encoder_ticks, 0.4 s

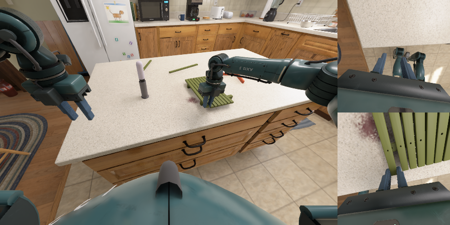R joints 97 31 -106 73 -79 83 26, 552 -198 48, -5 -1 -100, 25 -97 0, 17. L joints 121 67 -101 124 -69 98 58, 345 264 184, -1 -1 -100, 1 -100 1, 40. Torso joints 260. Base. Head 0 45. Camera 111 0 431, 71 0 -71, 0 -100 0
3153,2400,841,2877,1151,2992,2340,17,3426,2807,901,3463,1257,3162,2710,40,260,0,0,2048,2049,2559

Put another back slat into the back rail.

3147,2419,839,2913,1128,2956,2357,0,3426,2808,901,3463,1257,3162,2710,40,260,0,0,2048,2047,2559
